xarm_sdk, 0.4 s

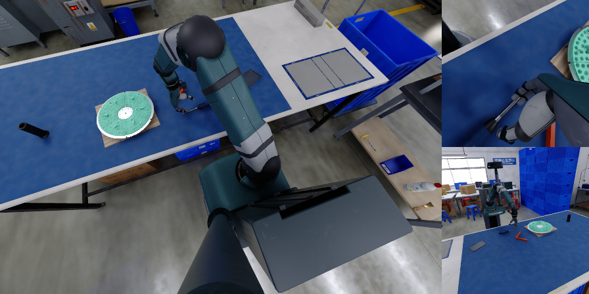R 521 156 65, 6 -62 -78, -24 75 -61, 57, tips 15 11 125, 21 83 126, 4 83 125. Base. Camera -7 155 721, 34 -12 -93, -33 -95 0
arm.set_servo_cartesian([520.7, 155.9, 65.4, -142.0, -6.1, -166.8])
arm.set_gripper_position(506)
arm.move_thumb(14.8, 10.6, 124.7)
arm.move_index(21.0, 82.8, 125.8)
arm.move_middle(4.0, 82.8, 125.4)
base.move(0.0, 0.0, 0.0)

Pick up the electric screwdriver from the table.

arm.set_servo_cartesian([523.4, 126.9, 66.7, -150.3, 7.9, -206.1])
arm.set_gripper_position(513)
arm.move_thumb(14.9, 10.1, 124.7)
arm.move_index(21.0, 83.0, 125.9)
arm.move_middle(4.1, 83.0, 125.4)
